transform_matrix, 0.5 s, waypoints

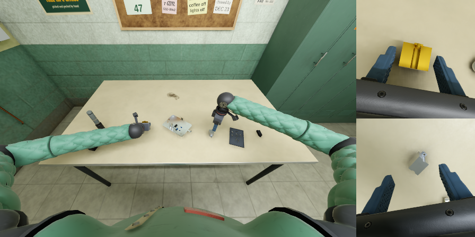R 631 -257 110, 0 1 -100, -87 49 0, 70. L 696 236 50, 76 1 -65, 1 -100 0, 60. Base. Head -1 47. Camera 141 -1 719, 67 -1 -74, -1 -100 0
right matrix: -0.492 -0.870 -0.002 0.631 -0.870 0.492 0.006 -0.257 -0.004 0.005 -1.000 0.110; gripper: 0.070
left matrix: 0.648 0.009 0.762 0.696 0.006 -1.000 0.007 0.236 0.762 0.000 -0.648 0.050; gripper: 0.060
base: 0.000 0.000 0.000
head: -0.011 0.825

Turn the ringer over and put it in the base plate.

right matrix: -0.492 -0.870 -0.001 0.631 -0.870 0.492 0.006 -0.257 -0.004 0.004 -1.000 0.110
left matrix: 0.647 0.009 0.763 0.709 0.006 -1.000 0.006 0.236 0.763 0.001 -0.647 0.023
